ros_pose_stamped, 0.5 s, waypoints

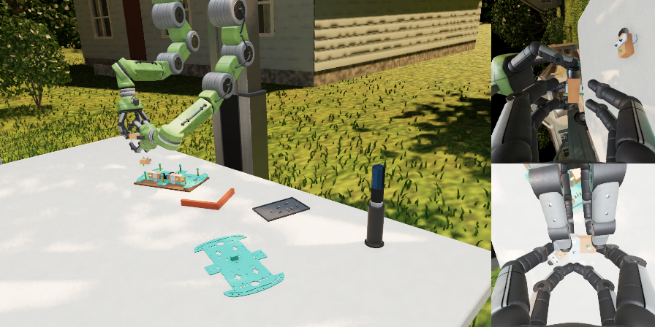R 420 -19 146, 9 21 -97, 99 -12 7, 57, tips 18 -35 147, 18 38 146, -18 5 145, -18 -5 145. L 436 21 150, -1 -99 -15, 14 14 -98, 43, tips 18 30 146, 18 -30 147, -18 -29 147, -18 29 147. Base. Camera 1157 1428 550, -64 -70 -33, -72 69 -5
right_pose: {position: {x: 0.4197, y: -0.0187, z: 0.1457}, orientation: {x: -0.742, y: -0.661, z: -0.103, w: 0.048}}
right_gripper: {position: 0.0566}
right_thumb: {thumb_x: 0.0184, thumb_y: -0.0348, thumb_z: 0.1465}
right_index: {index_x: 0.0184, index_y: 0.0378, index_z: 0.1462}
right_middle: {middle_x: -0.0184, middle_y: 0.0054, middle_z: 0.1454}
right_ring: {ring_x: -0.0184, ring_y: -0.0049, ring_z: 0.1455}
left_pose: {position: {x: 0.4359, y: 0.0212, z: 0.1501}, orientation: {x: 0.057, y: 0.755, z: -0.651, w: 0.041}}
left_gripper: {position: 0.0433}
left_thumb: {thumb_x: 0.0182, thumb_y: 0.0296, thumb_z: 0.1463}
left_index: {index_x: 0.0184, index_y: -0.0297, index_z: 0.1468}
left_middle: {middle_x: -0.0184, middle_y: -0.0295, middle_z: 0.1467}
left_ring: {ring_x: -0.0184, ring_y: 0.0290, ring_z: 0.1465}
base: {forward: 0.0000, left: 0.0000, turn_left: 0.000}

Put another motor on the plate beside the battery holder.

right_pose: {position: {x: 0.4198, y: -0.0187, z: 0.1458}, orientation: {x: -0.741, y: -0.662, z: -0.103, w: 0.047}}
right_gripper: {position: 0.0418}
right_thumb: {thumb_x: 0.0184, thumb_y: -0.0188, thumb_z: 0.1435}
right_index: {index_x: 0.0184, index_y: 0.0123, index_z: 0.1403}
right_middle: {middle_x: -0.0184, middle_y: -0.0153, middle_z: 0.1344}
right_ring: {ring_x: -0.0184, ring_y: 0.0157, ring_z: 0.1344}
left_pose: {position: {x: 0.4357, y: 0.0090, z: 0.1473}, orientation: {x: 0.054, y: 0.758, z: -0.649, w: 0.037}}
left_gripper: {position: 0.0438}
left_thumb: {thumb_x: 0.0182, thumb_y: 0.0298, thumb_z: 0.1463}
left_index: {index_x: 0.0184, index_y: -0.0293, index_z: 0.1468}
left_middle: {middle_x: -0.0184, middle_y: -0.0293, middle_z: 0.1467}
left_ring: {ring_x: -0.0184, ring_y: 0.0294, ring_z: 0.1465}
base: {forward: 0.0000, left: 0.0002, turn_left: 0.000}
